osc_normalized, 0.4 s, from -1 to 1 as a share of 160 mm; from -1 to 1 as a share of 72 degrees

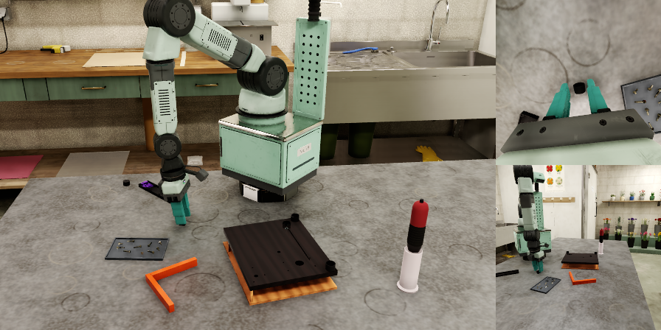R 337 -51 30, -7 12 -99, 87 50 -1, 34. Camera 1141 840 712, -71 -58 -40, -63 78 0

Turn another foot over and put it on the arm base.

[-0.023, 0.032, -0.013, -0.323, -0.186, 0.002, 0.27]
